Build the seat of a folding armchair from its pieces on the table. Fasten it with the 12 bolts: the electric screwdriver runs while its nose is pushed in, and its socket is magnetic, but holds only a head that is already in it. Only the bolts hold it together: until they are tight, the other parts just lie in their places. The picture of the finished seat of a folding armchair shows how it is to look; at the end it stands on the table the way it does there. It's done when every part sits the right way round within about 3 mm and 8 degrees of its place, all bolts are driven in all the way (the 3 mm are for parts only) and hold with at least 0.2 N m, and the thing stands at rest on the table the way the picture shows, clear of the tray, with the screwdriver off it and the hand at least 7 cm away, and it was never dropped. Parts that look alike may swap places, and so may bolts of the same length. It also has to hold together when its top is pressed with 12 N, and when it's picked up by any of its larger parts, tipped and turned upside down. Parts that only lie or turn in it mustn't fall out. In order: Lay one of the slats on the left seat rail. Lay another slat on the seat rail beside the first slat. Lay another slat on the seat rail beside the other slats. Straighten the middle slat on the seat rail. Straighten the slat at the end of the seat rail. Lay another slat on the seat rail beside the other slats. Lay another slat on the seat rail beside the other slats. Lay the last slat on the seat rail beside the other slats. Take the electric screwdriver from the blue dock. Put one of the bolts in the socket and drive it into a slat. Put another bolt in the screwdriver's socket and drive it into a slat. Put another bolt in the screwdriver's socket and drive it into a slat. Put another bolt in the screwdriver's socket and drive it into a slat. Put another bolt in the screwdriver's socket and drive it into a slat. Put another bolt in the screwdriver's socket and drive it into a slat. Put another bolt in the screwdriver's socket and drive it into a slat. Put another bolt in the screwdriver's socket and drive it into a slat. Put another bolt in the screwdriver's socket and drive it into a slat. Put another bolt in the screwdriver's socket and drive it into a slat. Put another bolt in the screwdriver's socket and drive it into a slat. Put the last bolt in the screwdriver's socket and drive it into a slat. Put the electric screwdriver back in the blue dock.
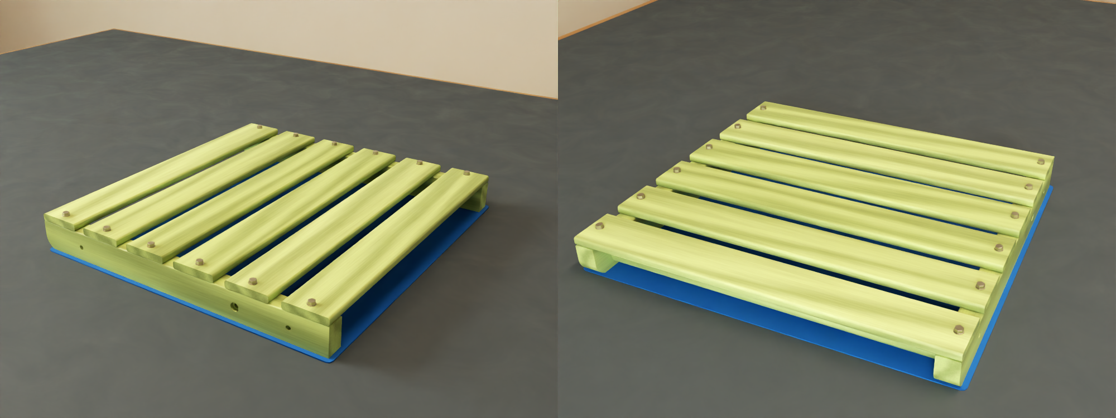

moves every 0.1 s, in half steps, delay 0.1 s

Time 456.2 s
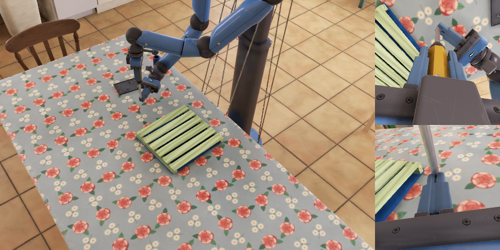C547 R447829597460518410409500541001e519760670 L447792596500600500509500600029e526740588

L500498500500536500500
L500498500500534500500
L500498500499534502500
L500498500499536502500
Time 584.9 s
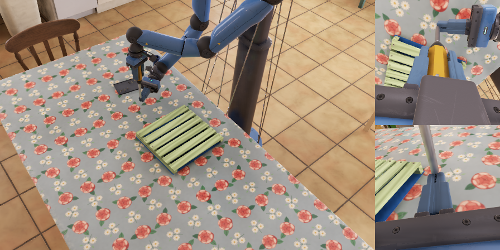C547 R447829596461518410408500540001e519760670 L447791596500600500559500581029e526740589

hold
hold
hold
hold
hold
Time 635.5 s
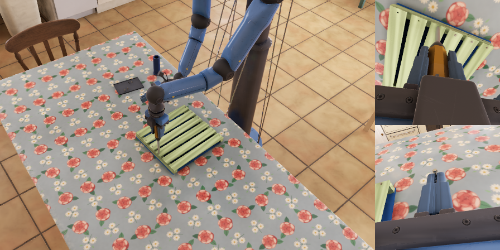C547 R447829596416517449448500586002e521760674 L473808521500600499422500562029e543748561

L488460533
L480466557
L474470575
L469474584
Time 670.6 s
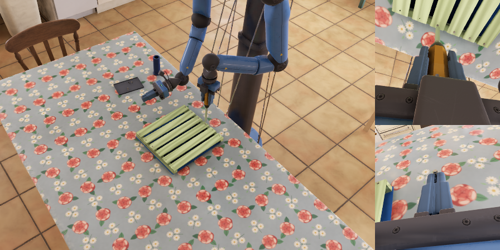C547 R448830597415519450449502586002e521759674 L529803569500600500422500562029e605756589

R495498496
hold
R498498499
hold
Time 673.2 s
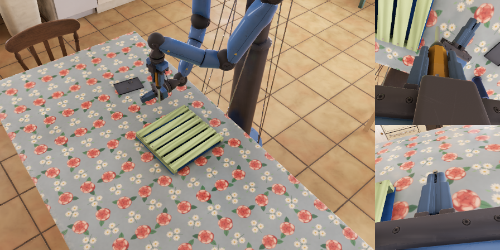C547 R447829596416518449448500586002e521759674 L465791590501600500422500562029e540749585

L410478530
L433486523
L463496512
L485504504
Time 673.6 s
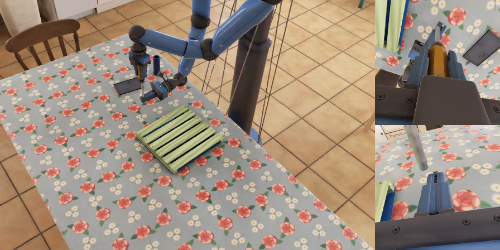C547 R447829596416518449448500586002e521759674 L449788595501600500422500562029e527741588

L492502501
hold
hold
hold
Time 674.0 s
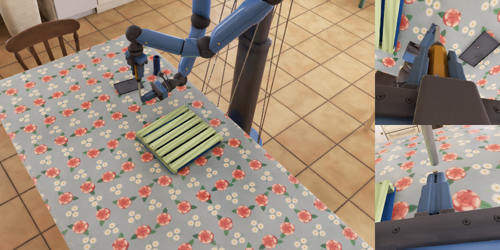C547 R447829596416518449448500586002e521759674 L446789596500600500422500562029e525739588

hold
hold
hold
hold
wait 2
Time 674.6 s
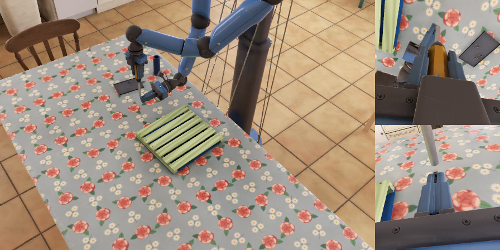C547 R447829596416518449448500586002e521759674 L446789596500600500422500562029e525739588

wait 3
L502502501
L504506501
L504506501
L502504501
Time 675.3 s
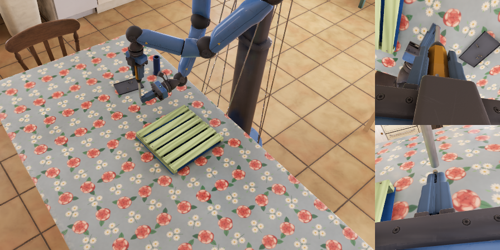C547 R447829596416518449448500586002e521759674 L447790596500600500422500562029e526740588

L502504501
hold
L503500500
L503500500500504500500
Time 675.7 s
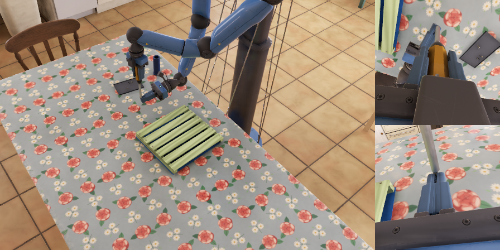C547 R447829596416518449448500586002e521759674 L447791596500600500422500562029e526740588

L502500501500516500500
L502500501500530500500
L499500502500536500500
L496500502500536500500
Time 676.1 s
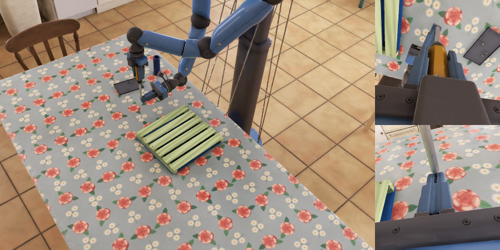C547 R447829596416518449448500586002e521759674 L447791596500600500430500571029e526740588

L498500499500536500500
L502500497500536500500
L504500498500536500500
R502496501499500502500 L503500500500536500500
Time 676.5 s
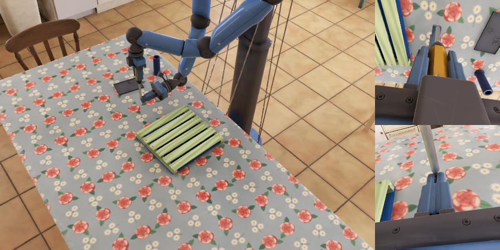C547 R447829596416518449448500585002e521759674 L447791596500600500456500590029e526740588

L500500503500536500500
L499500502499536502500
L499500502499536502500
R501498498 L498500499500536500500
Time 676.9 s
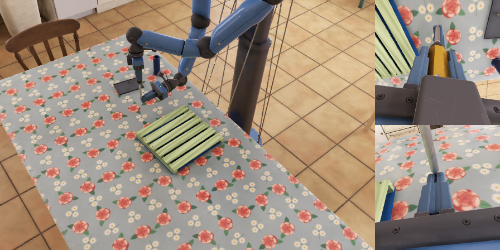C547 R447829596416518449448500586002e521759674 L447791596500600500482500598029e526740588

L500500500500536500500
L500498500500534500500
L502496501500534500500
L502496501502536501500
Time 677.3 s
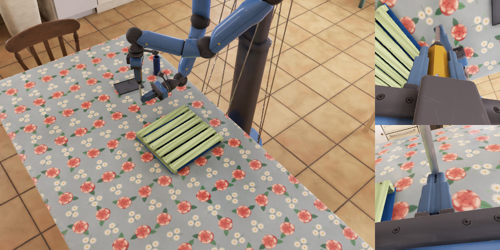C547 R447829596416517449448500586001e520759674 L447791596500600500506500600029e526740588

L502498501502536501500
L500498500500536500500
L500498500500536500500
L500498500500536500500
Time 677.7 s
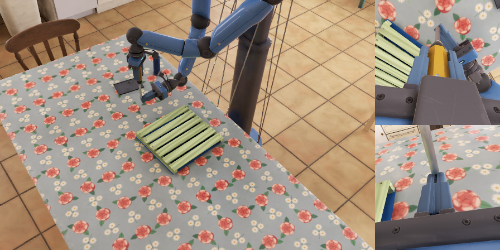C547 R447829596416517449448500586002e520759674 L447791596500600500537500593029e526740588

L500498500500536500500
L502498501500534500500
L502498501500520500500
hold
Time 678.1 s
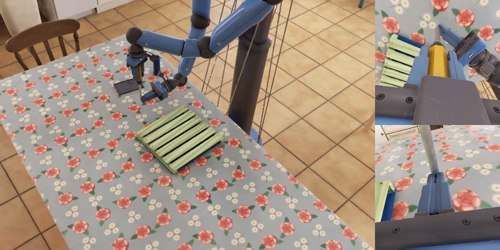C547 R447829596416517449448500586002e520759674 L447792596500600500559500581029e526740588

hold
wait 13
R500500500500500500514
R500500500500500500508
hold
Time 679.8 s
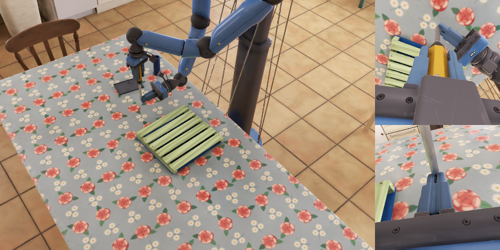C547 R447829596416517449448500585002e520759674 L447792596500600500560500580029e526740588

hold
L500496500
hold
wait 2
R503500502
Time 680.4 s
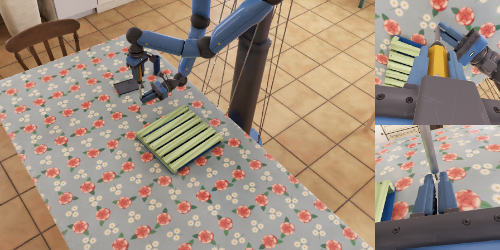C547 R447829596416517449448500585010e520759673 L447791596500600500560500580029e526740588

R513504512500502497500
R522510524498504493500 L502498497
R506510532492516481500 L510500480
R482508537485530464500 L520502460
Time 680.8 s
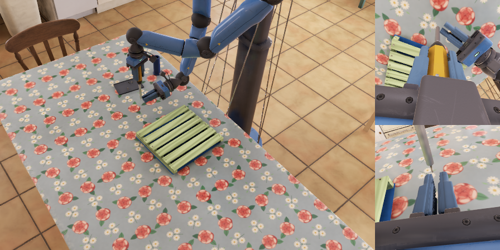C547 R450831600415520451451504587010e521759676 L447791595500600500560500580029e526740588

R470510540480538453500 L529506434
R470510540480540450500 L535510416
R473512540480538450500 L537510410
R474514538479538452500 L536508412
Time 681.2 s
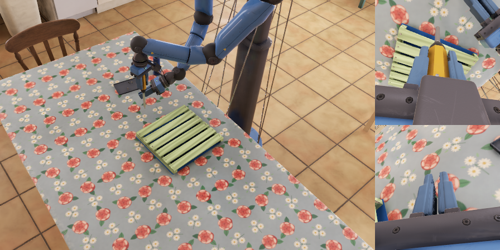C547 R443833609416545471483529594010e525759680 L454794580500600500560500580029e532744583

R476514539479540452500 L533508415
R477512540480540450500 L534508418
R476510539480540450500 L536506415
R476510535478540449500 L540506413
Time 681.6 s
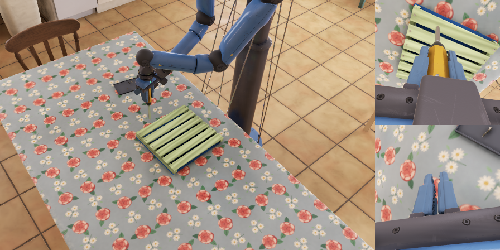C547 R436836619433573486530543585010e526759678 L462796558500600500560500580029e540748574

R479508534478540449500 L540506410
R480506533478540449500 L541506408
R482506531478540449500 L541508408
R479504532478540449500 L538510409
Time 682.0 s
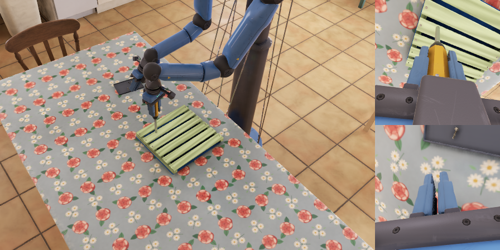C547 R431837626462592488569537563010e520760670 L471798538500600500560500580029e544750568

R478504533480540447500 L535508409
R476502532481540448500 L535506409
R477504530480536453500 L532506417
R478506529482534457500 L531508428
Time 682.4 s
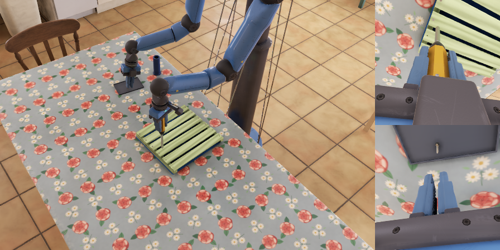C547 R426838633494598479593513534010e503758666 L479800518500600500560500580029e546749560

R486514522488524469500 L520510453
R494524511494512485500 L509512482
R501520506499504494500 L502508497
L502504501
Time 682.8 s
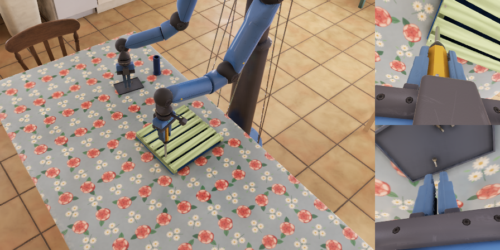C547 R424843636506596473598500522010e493756665 L482803512500600500560500580029e547749558

L501502498
hold
hold
hold
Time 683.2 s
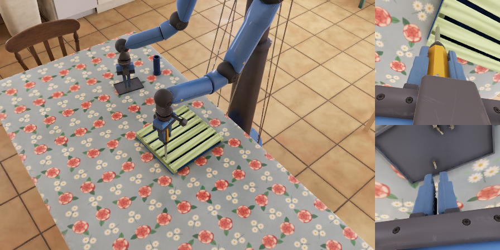C547 R424843636506596474597500522010e493756665 L482804511500600500560500580029e547749558

R500500500
hold
hold
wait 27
R503508500 L500500500
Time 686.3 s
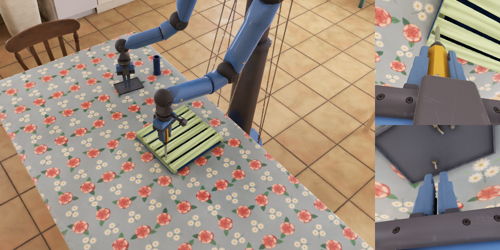C547 R424843636506596474597500522010e493756665 L482804512500600500560500580029e547749558

R503520500500498500500 L497502500
R501522498 L497504500
R498516499
R500512500 L500502500
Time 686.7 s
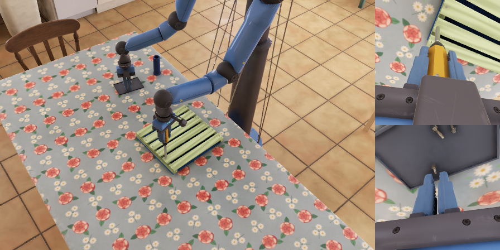C547 R424847636507596474597500523010e491755665 L481805512500600500560500580029e546748558

R500508500 L502504501
R500506500 L502504501
R500506500 L499504502
R500506500 L502506501
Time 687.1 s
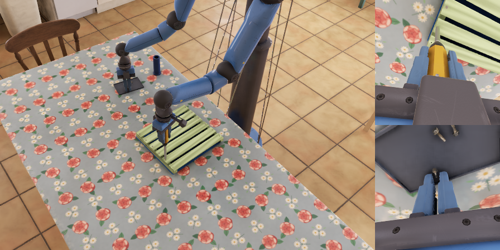C547 R424849636507596474597500523010e489755664 L481805512500600500559500580029e546748558

R500504500500498500490
R500504500 L503506502
R500504500500500500500 L499506504
L499506502
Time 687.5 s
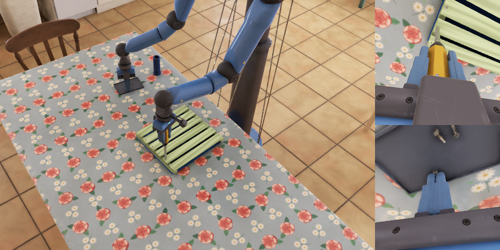C547 R425849636507596474597500524001e489754664 L482805512500600499559501580029e547748558

L498506499
L501506498
L506506499
R499502504 L504506501
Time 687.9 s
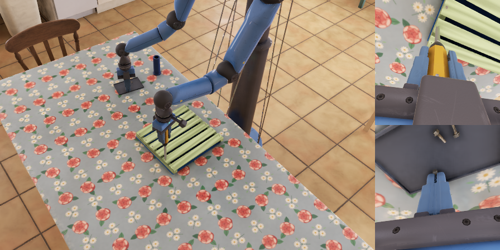C547 R424849636507596474597500524002e489755664 L481805511500600500560500580029e546748557

R497498510 L502506504
R495498514
R495500514500500500514 L500506500
R497502510500500500508
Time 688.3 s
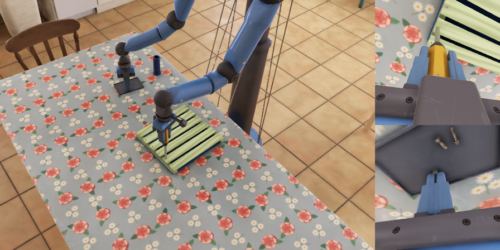C547 R424849638507596474597500524002e489755665 L482806512500600499559501580029e547749558

L502506501
L503506502
hold
hold
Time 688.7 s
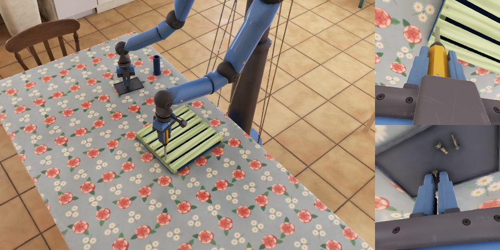C547 R424849639507596473597500524010e489754665 L482806512500600499560501580029e547749558

hold
R500502500506500502500
R500502500515500504500
R500504500524500505500
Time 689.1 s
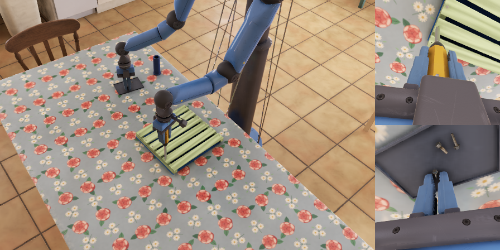C547 R424849639505598479597500524010e490755664 L482806511500600499560501580029e547749558

R499504502528500506500
R500504500525500506500
R500502500518500506500
R500502500
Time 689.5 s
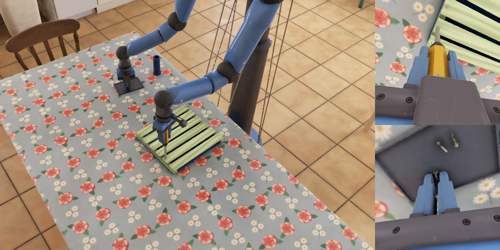C547 R423850639501600496597500524010e491755662 L482806511500600499560501580028e547749558

R500502500503500500500
R500504500
hold
hold
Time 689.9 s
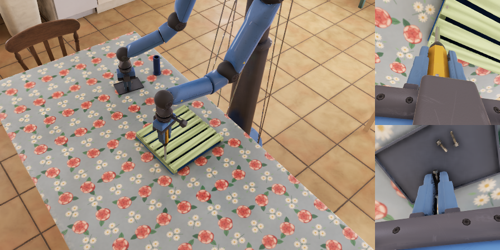C547 R423850639501600498597500524010e491755661 L482805512499600499560501580029e547749558

R500504500500500500490
hold
hold
hold
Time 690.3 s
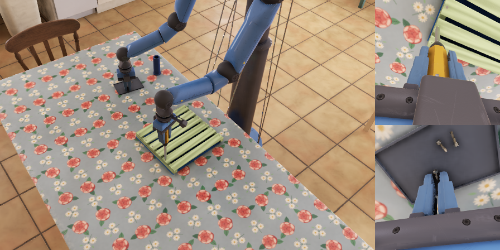C547 R423850639500600498597500524002e491755661 L482805512500600499560501580029e547749558

hold
hold
hold
hold
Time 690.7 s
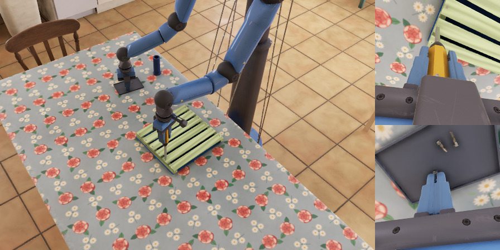C547 R423850639500600498597500524002e491755661 L482805511500600499560501580029e547749558

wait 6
L502504501
L500496503
L500492503
hold
L498498499
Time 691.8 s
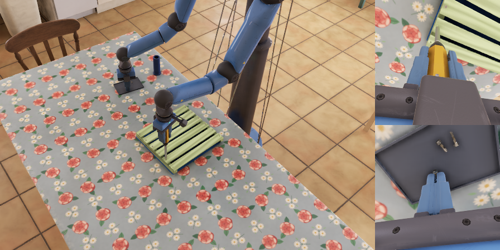C547 R423850639501600498597500524002e491755661 L482805512500600500560500580029e547749558

L500504500
L500504500
L500504500
L500504500
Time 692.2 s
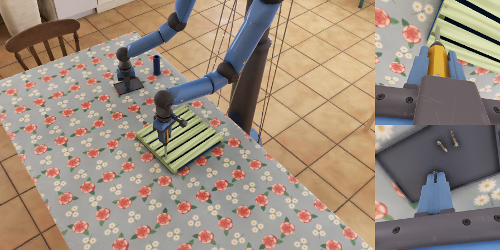C547 R423850639500600498597500524002e491755661 L482806512500600500560500580029e547749558

L499502502
L496500502
L496498499
L500498497
